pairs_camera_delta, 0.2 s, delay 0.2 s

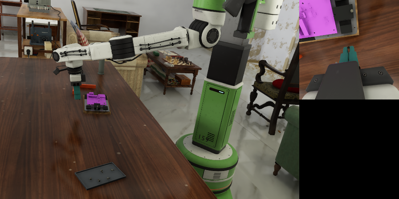R -357 -16 1449, 0 92 39, 24 38 -89, 6. Base. Camera 629, 13 -92 -36

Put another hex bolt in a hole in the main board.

position x=+34 y=+2 z=+51 rotation rx=+1.0 ry=+3.6 rz=-3.8 grip=-6 | base forward=+0 left=+0 turn_left=+0.0
